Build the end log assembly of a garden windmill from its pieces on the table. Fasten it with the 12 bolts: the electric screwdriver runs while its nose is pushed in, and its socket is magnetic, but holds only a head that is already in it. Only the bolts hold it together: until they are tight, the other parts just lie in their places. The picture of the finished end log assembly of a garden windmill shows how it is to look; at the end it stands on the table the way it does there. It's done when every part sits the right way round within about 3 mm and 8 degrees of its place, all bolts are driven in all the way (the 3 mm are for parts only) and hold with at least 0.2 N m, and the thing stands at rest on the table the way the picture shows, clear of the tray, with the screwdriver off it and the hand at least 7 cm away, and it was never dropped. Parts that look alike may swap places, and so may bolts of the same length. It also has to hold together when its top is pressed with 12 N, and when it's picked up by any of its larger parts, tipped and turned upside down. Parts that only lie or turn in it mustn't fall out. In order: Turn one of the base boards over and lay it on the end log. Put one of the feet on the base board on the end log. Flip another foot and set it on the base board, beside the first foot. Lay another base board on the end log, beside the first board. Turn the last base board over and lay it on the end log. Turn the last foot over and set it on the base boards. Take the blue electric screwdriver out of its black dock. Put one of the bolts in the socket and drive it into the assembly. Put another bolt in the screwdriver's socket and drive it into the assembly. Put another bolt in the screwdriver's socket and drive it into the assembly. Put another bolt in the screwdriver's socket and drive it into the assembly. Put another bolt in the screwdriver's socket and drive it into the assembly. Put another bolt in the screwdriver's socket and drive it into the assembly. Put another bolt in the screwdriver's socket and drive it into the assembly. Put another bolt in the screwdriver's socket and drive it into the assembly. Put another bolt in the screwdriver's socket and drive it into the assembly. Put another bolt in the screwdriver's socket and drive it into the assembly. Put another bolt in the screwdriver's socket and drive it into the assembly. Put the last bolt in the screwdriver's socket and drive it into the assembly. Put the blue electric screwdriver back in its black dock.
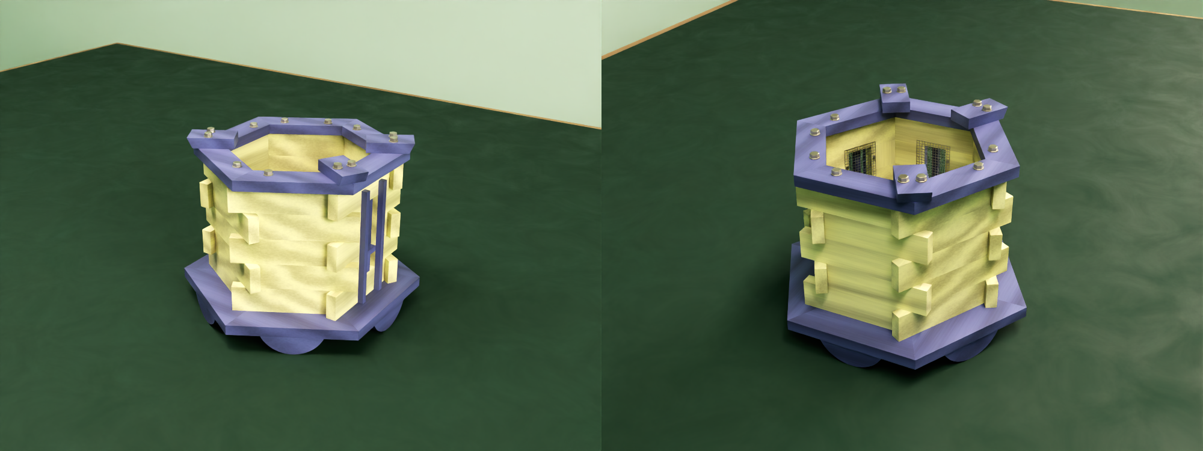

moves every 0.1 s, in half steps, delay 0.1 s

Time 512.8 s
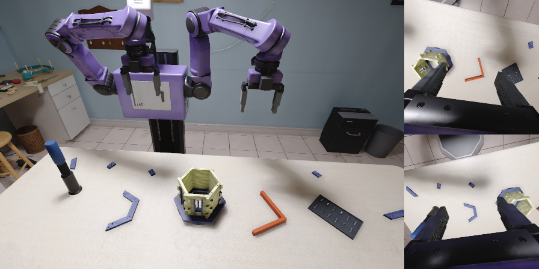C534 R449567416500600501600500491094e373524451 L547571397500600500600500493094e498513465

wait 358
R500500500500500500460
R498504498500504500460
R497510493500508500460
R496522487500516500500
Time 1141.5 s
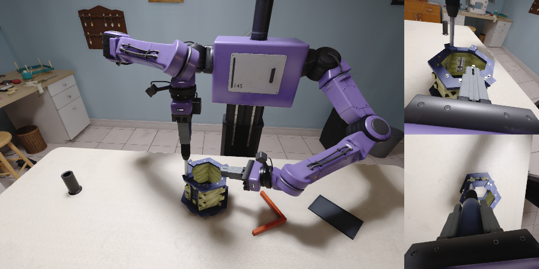C534 R489582370501600500508500600034e429529429 L519618371412526541542500591002e639586387

hold
hold
hold
hold
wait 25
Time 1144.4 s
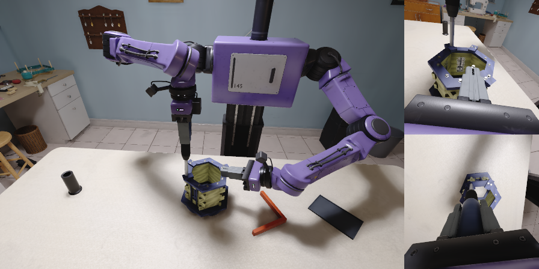C534 R489582370501600500509500600034e429529429 L519618371412526541542500591002e639586387

hold
hold
hold
hold
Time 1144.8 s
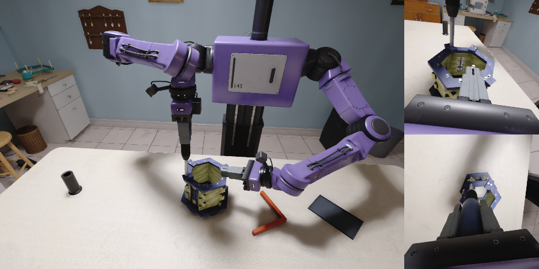C534 R489582370501600500509500600034e429529429 L519618371412526541542500591002e639586387

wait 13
L500504500
L500506500
L500508498
R500502500
R500494500
R502478500
R502462498
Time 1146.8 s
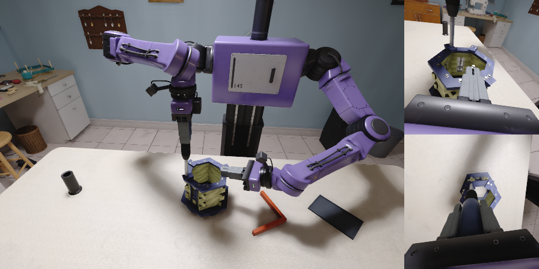C534 R489582370501600499509501600034e429529429 L519618371412525541542500591002e639586388

R512448498 L503502496
R529444496 L503490496
R557458497 L513476494500504500500e509492497
R584472495 L527458494502510502500
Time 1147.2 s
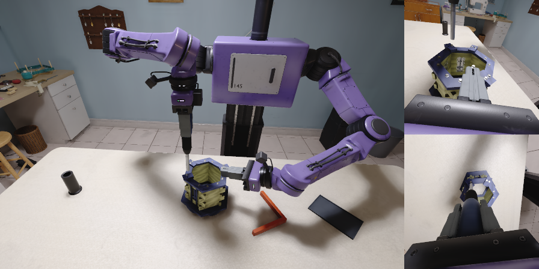C534 R491575370501600500509500600034e430526428 L519618371412526541542500591002e640586387

R606488498 L550458493503518505500
R617494500 L572472491505526507500
R623498501 L581498488505530509500e508496501
R621500500 L577524485505530509500
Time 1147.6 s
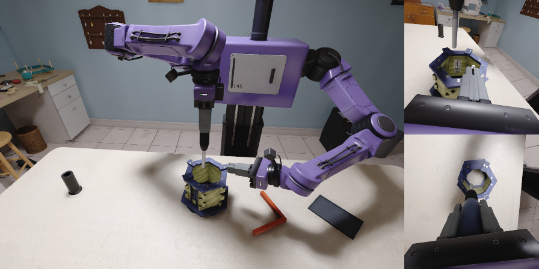C534 R506572369501600500509500600034e438523418 L526612370416524548549500587002e643583387

R617502500 L560538489505524507500
R613502499500500498500 L541538494503516505500
R603502500 L523526497
R591502502e566506451 L510514502
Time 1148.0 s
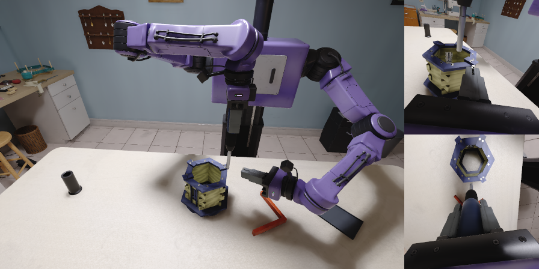C534 R526572369501600500509500600034e450520407 L537616368422519560561500579002e642584387

R571500501 L504506501500502500500
R548500501
R528498500
hold
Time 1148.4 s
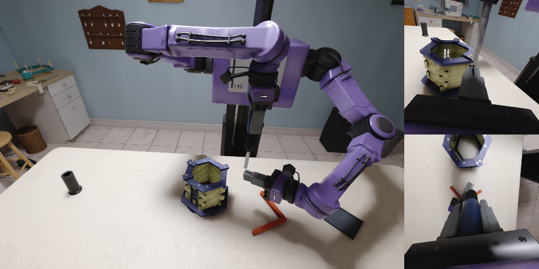C534 R539573369501600501509499600034e460521400 L538618368423519561563500578002e641584387

hold
hold
hold
hold
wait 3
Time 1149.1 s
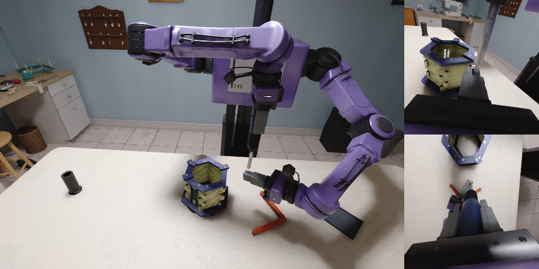C534 R540573369501600500509499600034e461521399 L538618367423519562563500578002e641584387

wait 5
R498500500
R492504501
R490510500
R488514500
R492516499 L500498502
R496516499
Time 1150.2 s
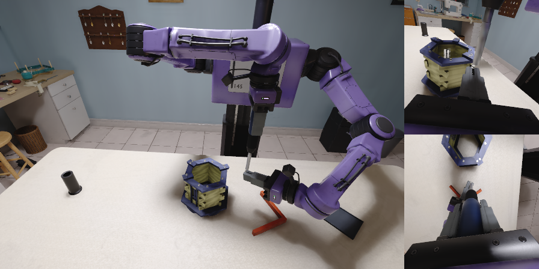C534 R539574369502600500509499600034e460522400 L538618367423519562563500578002e641584387

R500514500
R500514500
R500516500 L498496500503500505500
L498494502508500511500
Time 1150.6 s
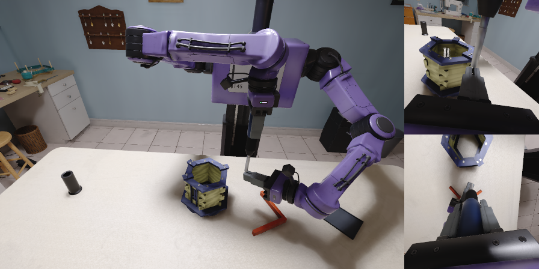C534 R539576369502600501509499600034e459523399 L538618368424519561563500578002e641584387

R500510500 L495496503512500516500
R500504500 L495494503513500518500
R500502500 L496496501512500516500
R500496502 L496494501508500511505
